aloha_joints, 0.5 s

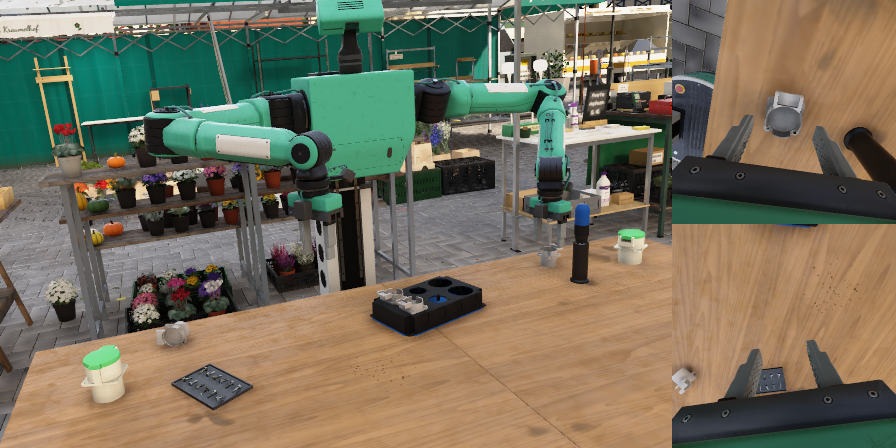R joints 92 52 -97 98 -90 84 -74, 606 -300 241, 0 0 -100, 87 50 0, 53. L joints 63 86 -95 120 70 -64 138, 382 456 75, 0 1 -100, 99 15 0, 71. Torso joints 681. Base. Camera 1671 -597 600, -92 29 -27, 32 94 -7
[1.096, 1.496, -1.667, 2.097, 1.220, -1.110, 2.416, 0.65, 1.605, 0.903, -1.696, 1.712, -1.567, 1.470, -1.286, 0.48, 0.681, 0.000, 0.000, 0.000]

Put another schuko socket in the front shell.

[1.049, 1.459, -1.688, 2.054, 1.177, -1.051, 2.435, 0.65, 1.605, 0.904, -1.696, 1.713, -1.567, 1.470, -1.286, 0.48, 0.681, 0.000, 0.000, 0.000]
